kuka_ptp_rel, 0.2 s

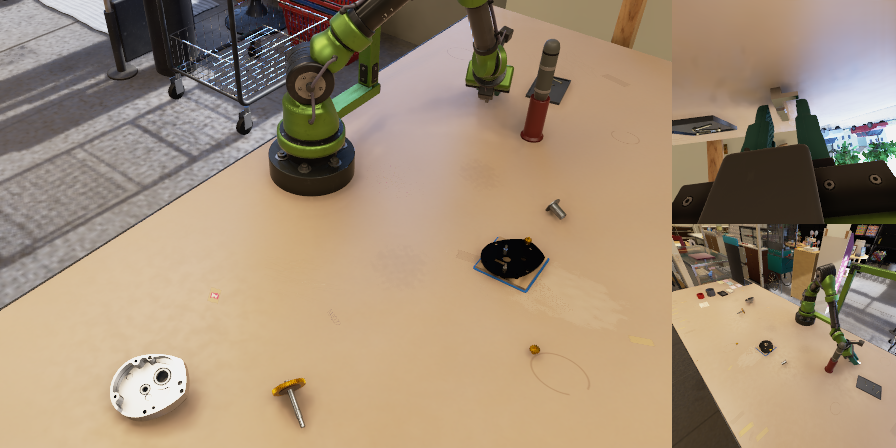R joints -42 41 22 116 91 28 24, 124 473 23, -28 68 -68, -93 -38 0, 25. Camera 749 -820 841, -48 57 -66, 77 64 0

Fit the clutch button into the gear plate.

PTP_REL {A1 -0.13, A2 0.44, A3 -0.05, A4 -0.16, A5 0.62, A6 -0.04, A7 -0.71}
GRIP(19.9)
